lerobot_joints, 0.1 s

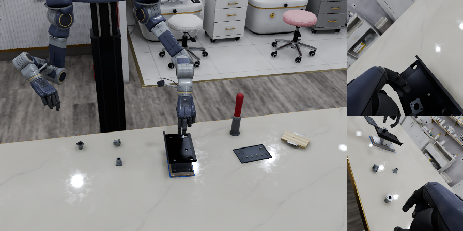R joints 63 17 -32 111 53 -98 -50, 423 -270 163, 14 11 -98, 75 63 18, 18, tips 15 24 125, 15 70 125, 6 44 74, -10 40 66, -21 39 59. L joints 33 54 -46 65 37 -68 0, 661 258 152, 0 0 -100, -99 16 0, 39, tips 15 -20 125, 23 -74 126, 7 -74 125, -9 -40 66, -21 -39 59. Torso joints 592. Base. Camera 1972 -73 1149, -80 18 -57, 21 98 2
{"right_j1.pos": 62.7, "right_j2.pos": 16.7, "right_j3.pos": -32.0, "right_j4.pos": 110.9, "right_j5.pos": 53.0, "right_j6.pos": -98.0, "right_j7.pos": -49.5, "right_grip.pos": 18, "right_thumb_x.pos": 14.9, "right_thumb_y.pos": 24.0, "right_thumb_z.pos": 124.6, "right_index_x.pos": 15.0, "right_index_y.pos": 69.8, "right_index_z.pos": 125.3, "right_middle_x.pos": 6.5, "right_middle_y.pos": 43.7, "right_middle_z.pos": 74.1, "right_ring_x.pos": -9.8, "right_ring_y.pos": 40.1, "right_ring_z.pos": 66.2, "right_little_x.pos": -21.4, "right_little_y.pos": 39.1, "right_little_z.pos": 59.3, "left_j1.pos": 32.9, "left_j2.pos": 54.2, "left_j3.pos": -45.8, "left_j4.pos": 64.9, "left_j5.pos": 36.8, "left_j6.pos": -68.3, "left_j7.pos": 0.2, "left_grip.pos": 40, "left_thumb_x.pos": 14.7, "left_thumb_y.pos": -20.0, "left_thumb_z.pos": 124.6, "left_index_x.pos": 23.4, "left_index_y.pos": -73.6, "left_index_z.pos": 125.7, "left_middle_x.pos": 6.6, "left_middle_y.pos": -73.7, "left_middle_z.pos": 125.0, "left_ring_x.pos": -9.4, "left_ring_y.pos": -40.0, "left_ring_z.pos": 66.0, "left_little_x.pos": -21.2, "left_little_y.pos": -38.7, "left_little_z.pos": 59.2, "t1.pos": 592.1, "forward.pos": 0.0, "left.pos": 0.0, "turn_left.pos": 0.0}

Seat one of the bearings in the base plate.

{"right_j1.pos": 62.7, "right_j2.pos": 16.7, "right_j3.pos": -32.0, "right_j4.pos": 110.9, "right_j5.pos": 53.0, "right_j6.pos": -98.0, "right_j7.pos": -49.5, "right_grip.pos": 18, "right_thumb_x.pos": 14.8, "right_thumb_y.pos": 23.9, "right_thumb_z.pos": 124.6, "right_index_x.pos": 15.6, "right_index_y.pos": 70.2, "right_index_z.pos": 125.1, "right_middle_x.pos": 6.4, "right_middle_y.pos": 44.0, "right_middle_z.pos": 74.5, "right_ring_x.pos": -9.8, "right_ring_y.pos": 40.1, "right_ring_z.pos": 66.3, "right_little_x.pos": -21.3, "right_little_y.pos": 39.2, "right_little_z.pos": 59.2, "left_j1.pos": 32.9, "left_j2.pos": 53.0, "left_j3.pos": -46.0, "left_j4.pos": 63.7, "left_j5.pos": 37.1, "left_j6.pos": -66.4, "left_j7.pos": -1.8, "left_grip.pos": 40, "left_thumb_x.pos": 14.9, "left_thumb_y.pos": -20.3, "left_thumb_z.pos": 124.7, "left_index_x.pos": 23.4, "left_index_y.pos": -73.5, "left_index_z.pos": 125.7, "left_middle_x.pos": 6.1, "left_middle_y.pos": -73.6, "left_middle_z.pos": 125.4, "left_ring_x.pos": -9.5, "left_ring_y.pos": -40.1, "left_ring_z.pos": 66.1, "left_little_x.pos": -21.1, "left_little_y.pos": -38.7, "left_little_z.pos": 59.1, "t1.pos": 592.1, "forward.pos": 0.0, "left.pos": 0.1, "turn_left.pos": 0.0}
